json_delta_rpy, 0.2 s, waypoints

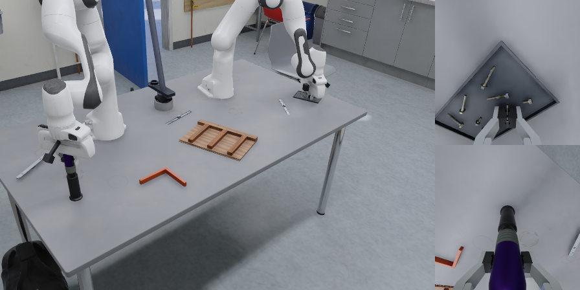R 400 -681 168, 0 0 -100, -86 -51 0, 35. L 421 720 15, 0 0 -100, 91 -41 0, 3. Camera 1582 -1088 986, -61 58 -54, 67 74 4

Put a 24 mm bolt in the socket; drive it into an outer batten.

{"right": {"position": {"x": -0.1, "y": -0.1, "z": -0.1}, "rotation": {"roll": 0.1, "pitch": -0.1, "yaw": 0.0}, "grip": 0.00}, "left": {"position": {"x": 0.1, "y": 0.5, "z": -1.0}, "rotation": {"roll": 0.1, "pitch": 0.0, "yaw": 0.0}, "grip": 0.03}}
